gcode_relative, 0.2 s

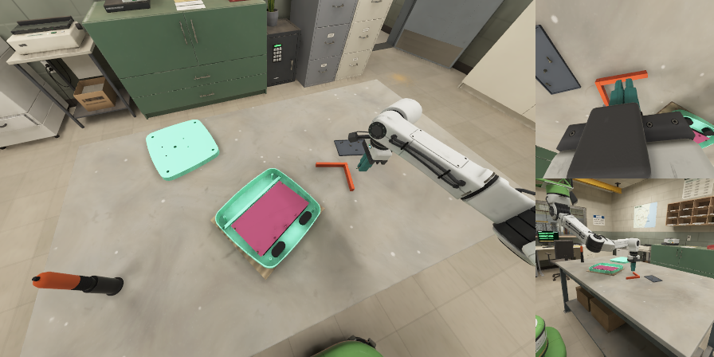R 777 -303 852, 0 1 -100, -94 35 0, 6. Base. Head -20 56. Camera 509 169 1390, 53 -19 -83, -34 -94 0

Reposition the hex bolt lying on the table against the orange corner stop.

G91 G1 X0.0 Y0.0 Z0.0 A0.0 B0.0 C0.0 S0.2
M100 (base) 2.7 -13.9 0.0
